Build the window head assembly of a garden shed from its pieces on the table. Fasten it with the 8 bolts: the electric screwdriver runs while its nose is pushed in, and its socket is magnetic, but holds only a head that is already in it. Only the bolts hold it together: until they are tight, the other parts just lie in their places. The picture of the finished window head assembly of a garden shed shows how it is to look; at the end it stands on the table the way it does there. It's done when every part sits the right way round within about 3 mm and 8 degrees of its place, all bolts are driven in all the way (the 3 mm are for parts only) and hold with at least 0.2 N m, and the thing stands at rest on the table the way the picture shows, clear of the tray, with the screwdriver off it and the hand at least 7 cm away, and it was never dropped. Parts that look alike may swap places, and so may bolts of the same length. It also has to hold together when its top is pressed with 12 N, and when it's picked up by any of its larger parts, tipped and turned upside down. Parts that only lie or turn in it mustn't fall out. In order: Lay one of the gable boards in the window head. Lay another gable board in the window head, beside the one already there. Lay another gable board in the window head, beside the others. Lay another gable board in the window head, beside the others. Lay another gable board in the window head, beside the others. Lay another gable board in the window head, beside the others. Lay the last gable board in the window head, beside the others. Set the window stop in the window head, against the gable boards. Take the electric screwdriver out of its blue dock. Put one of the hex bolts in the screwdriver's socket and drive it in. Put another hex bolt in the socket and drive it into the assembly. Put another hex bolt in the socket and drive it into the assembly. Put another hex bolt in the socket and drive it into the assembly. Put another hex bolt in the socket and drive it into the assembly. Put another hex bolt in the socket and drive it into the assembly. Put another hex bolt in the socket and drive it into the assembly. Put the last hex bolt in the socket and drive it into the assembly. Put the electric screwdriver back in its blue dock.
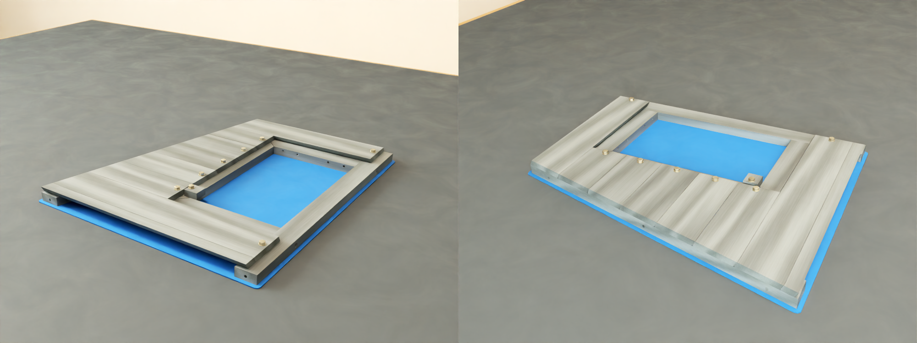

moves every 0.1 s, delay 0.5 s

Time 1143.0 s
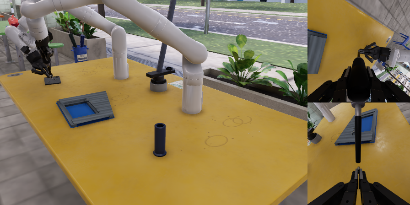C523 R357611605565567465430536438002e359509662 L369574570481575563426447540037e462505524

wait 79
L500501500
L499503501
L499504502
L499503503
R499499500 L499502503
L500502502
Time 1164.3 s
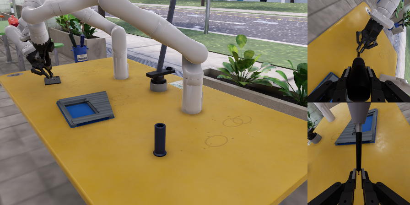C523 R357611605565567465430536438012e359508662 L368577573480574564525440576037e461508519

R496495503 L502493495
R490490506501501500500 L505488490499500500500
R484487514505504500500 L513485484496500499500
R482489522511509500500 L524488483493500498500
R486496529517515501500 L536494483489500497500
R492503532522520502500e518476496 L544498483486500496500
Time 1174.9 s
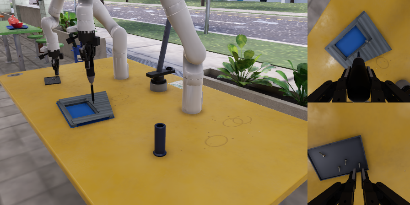C523 R343627672500600500487500599011e385482654 L427581549499600501519500598037e500470539

hold
hold
hold
hold
hold
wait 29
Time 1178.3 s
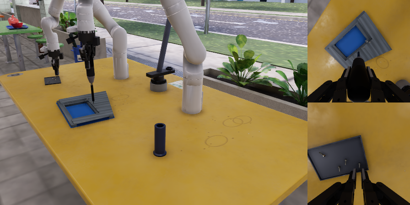C523 R343627672500600500487500599011e385482654 L427581549499600501519500598037e500470539

hold
hold
hold
hold
hold
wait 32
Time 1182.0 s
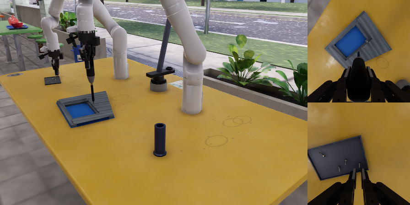C523 R343627672500600500487500599011e385482654 L427581549499600501519499598037e500470539

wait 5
R498501500
R493503500
R491505500 L500499500
R493506500 L500500500
R496505500 L500501501
R498504500
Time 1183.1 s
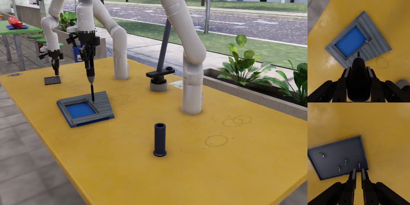C523 R343627672500600500486500599011e385482654 L427581549499600501519499598037e500470539

R499503500 L500501500
R499502500
R500502500 L500500500
R500503500 L500500500
R500503500
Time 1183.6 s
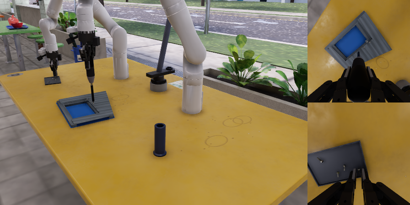C523 R340629672500600500487500599011e381485654 L427581549499600501519499598037e499470539

R500502501 L500501500
R499502500
L500501500
R500501500500500500496
hold
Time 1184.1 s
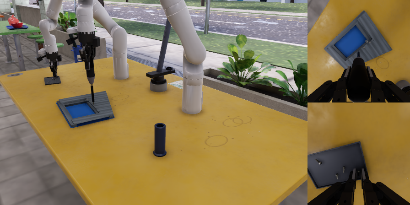C523 R340631671500600500487500599011e380486654 L427582549499600501519499598037e499471539

R500501500 L500499500
hold
hold
L500499500
hold
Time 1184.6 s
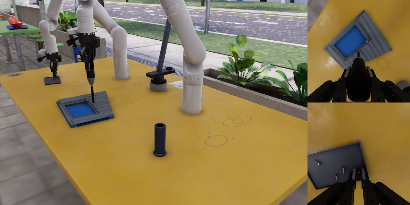C523 R340631672499600500487500599006e380486654 L427583549499600501519500598037e499471539

L500500500
R499502499
hold
R499502498 L500500500
R498502498
R497502497 L500501500
hold
R499501499 L500501500
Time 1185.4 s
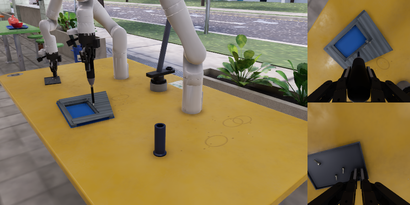C523 R339631672499600500487500599006e380486654 L427583549499600501519499598037e499471539

R499501499
L500500500
R499502499
R499501499500500500504
L500499500
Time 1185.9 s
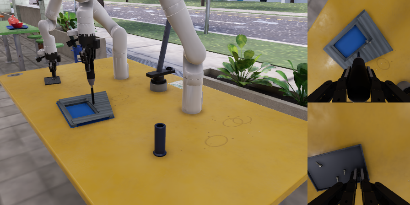C523 R339631671499600500487500599006e380486653 L427584549499600501519500598037e498471539

hold
R500500499
hold
hold
hold
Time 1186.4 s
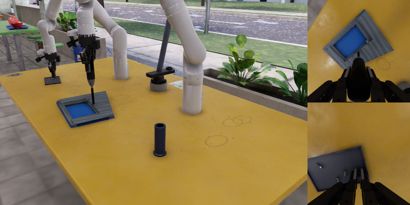C523 R338631670500600500487500599011e380487653 L427584549499600501519500598037e498471539

R502495501
R504490501
R506490501
R508495501
R506499501
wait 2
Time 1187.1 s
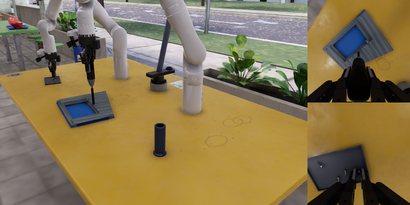C523 R339629671499600500487500599010e381485653 L427584549499600501519499598037e498471539

hold
hold
hold
hold
hold
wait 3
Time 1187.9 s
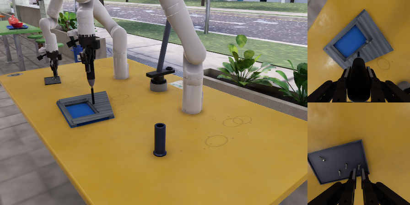C523 R341628671499600500487500599010e383484653 L427584549499600501519499598037e498471539

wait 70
L500499500
L500502500
L500504500
L500506500
L501507500
hold
hold
hold
L500505500
hold
hold
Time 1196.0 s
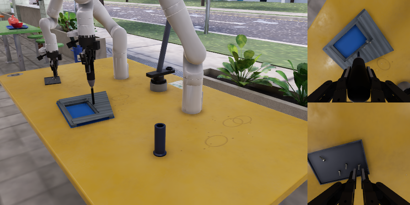C523 R341628671499600500487500599010e383484653 L427585549499600501519499598037e498471539

hold
L501505500
L501506500
hold
R500501500
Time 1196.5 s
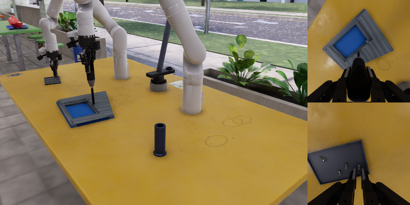C523 R341628671499600500487500599010e383484653 L427585549499600501519499598037e498471539

R500504500501502500500
R501507501501504500500
R501506500 L500506500
R500503501
R499502500
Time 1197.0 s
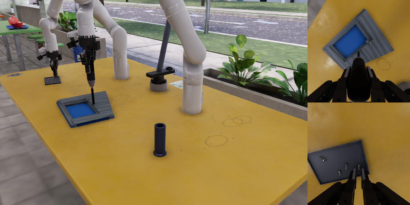C523 R341628671499600500487500599010e383484653 L427586549499600501519500598037e498471539

R500503500
R500503500
R501503500
R500503500 L501506500
R500503500
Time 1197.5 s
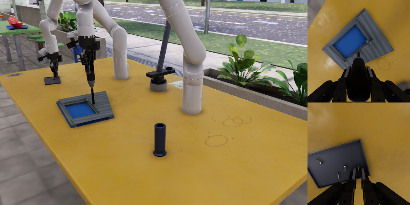C523 R341630671499600501490499599010e381485652 L427586549499600501519499598037e497472539

hold
R500502500500500500503
R500502500500500500497
hold
R500502499500500500495
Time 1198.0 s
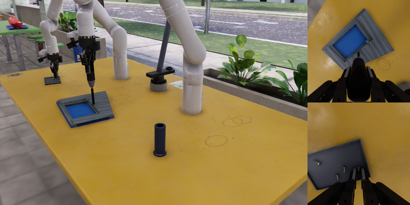C523 R341632671499600501490499599010e381486653 L427586549499600501519500598037e497471539

R500499499
R500502501
hold
R500500500
hold
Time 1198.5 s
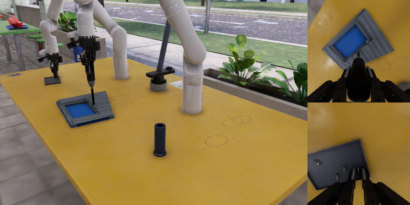C523 R341632671500600501490499600008e381486653 L427586549499600501519500598037e497471539

hold
hold
hold
hold
hold
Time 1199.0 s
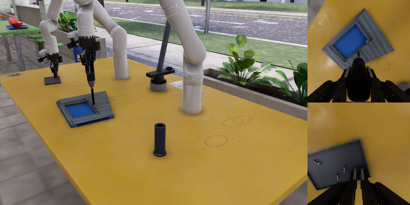C523 R341632671500600501490499600007e381486653 L427586549499600501519500598037e497471539

L501506500
hold
hold
R500501500500500500503
R500502500500500500503
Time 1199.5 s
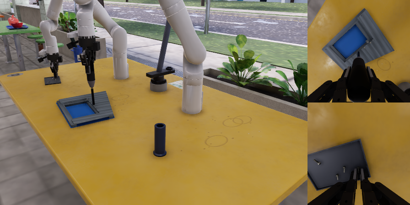C523 R341632671500600501490499600007e381486653 L427586549499600501519500598037e497471539

R500502500500500500492
hold
L500506500
hold
hold
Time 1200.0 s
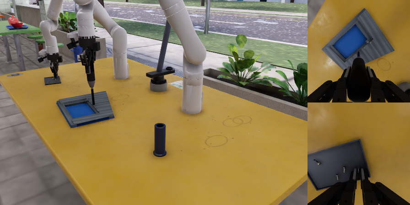C523 R341632671499600501490499600009e381486653 L427586549499600501519500598037e497472539

L501505500
hold
hold
hold
hold
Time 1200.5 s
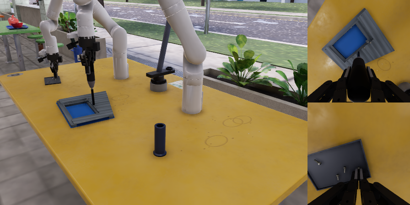C523 R341632671499600501490499599002e381486653 L427587549499600501519500598037e497472539

hold
hold
hold
hold
hold
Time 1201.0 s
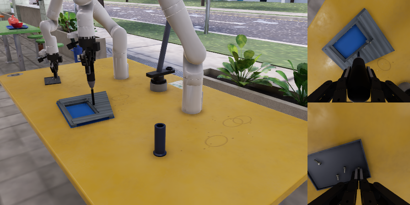C523 R341632671499600501490499600002e381486653 L427587549499600501519500598037e497472539

hold
R501497501
R501490500500499500500
R501483494499495498500
R503480486497487495500
R506482477495479493500
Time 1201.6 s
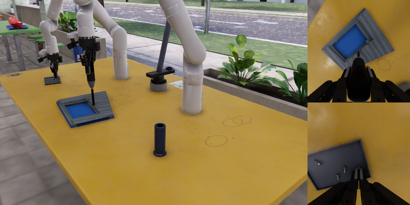C523 R341632671499600501490499600002e381486653 L427587549499600501518500598037e497472539

R508488471493474491500
R510493467491471490500
R510494466490470490500
R509494466488471491500
R509494465487471492500
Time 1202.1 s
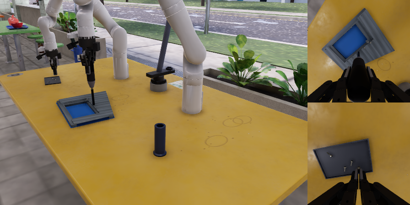C523 R343623665505600497472504596002e385482654 L427587549499600501518500598037e497472539

R509494466485471493500
R509494466484472493500
R508493467483473494500e483515506
R509493466482473494500
R509493466481473495500
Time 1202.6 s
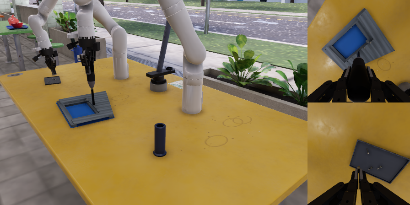C523 R347620647525596487429527565002e380485657 L427587549499600501518500598037e497472539

R509494466480474495500
R508494466479475496500
R508494467478477496500
R508494469479479497500
R507495472480481498500
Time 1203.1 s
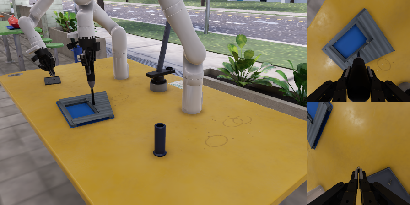C523 R352616629544587477412547510002e372492661 L427587549499600501519500598037e497472539

R506496476483485498500
R505497481486489498500
R504497486490492499500
R502498491493495500500
R501499495496497500500
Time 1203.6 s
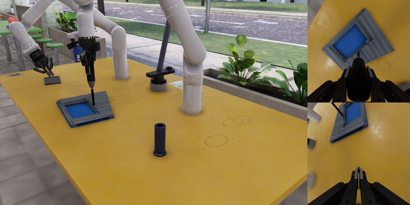C523 R356612612560574468422544456002e362503663 L427587549499600501519500598037e497472539

hold
hold
hold
hold
hold
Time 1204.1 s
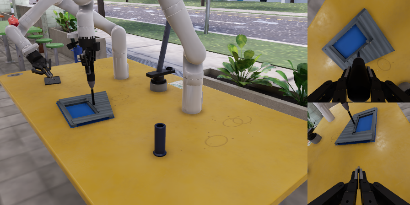C523 R357611605565567465430536438002e359509664 L427587549499600501519500598037e497472539

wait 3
L501502500
L501499500
L500498500500499501500
L500498499
L500497499500498500500
L500495500
L500494500499498500500
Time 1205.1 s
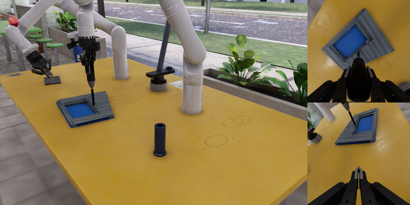C523 R357611605565567465430536438002e359509664 L427586549499600501519500598037e498471539

L500493500499498500500
L500495500
L500494500
L500493500
L500492500
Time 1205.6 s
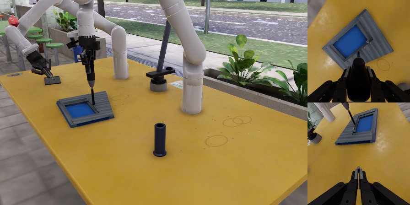C523 R357611605565567465430536438002e359509664 L427585549499600500515500599037e498471539

hold
hold
hold
hold
hold
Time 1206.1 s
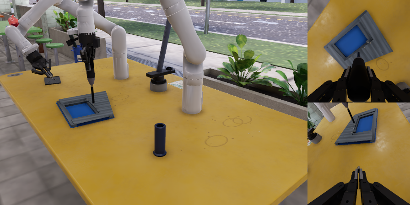C523 R357611605565567465430536438002e359509664 L428582549499600500515500599037e499470539

hold
hold
hold
hold
hold
L500498500
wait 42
L499495500501499500500
L498487501501498500500
L489482503504494501500
L474483508509487502500
L461489510514479502500
